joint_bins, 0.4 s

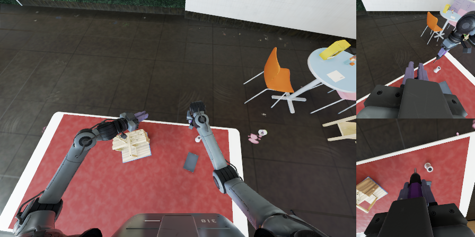R joints 15 -4 -18 79 8 -96 19, 501 -104 335, -1 0 -100, -14 -99 1, 31. L joints -4 45 -9 118 -43 -16 46, 480 190 504, 60 -60 -53, -71 -71 0, 13. Torso joints 778. Base. Head 0 69. Camera 216 0 1125, 36 0 -93, 0 -100 0

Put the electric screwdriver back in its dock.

128 136 160 113 68 146 46 58 127 128 128 128 128 128 128 36 128 128 128 128 128 128
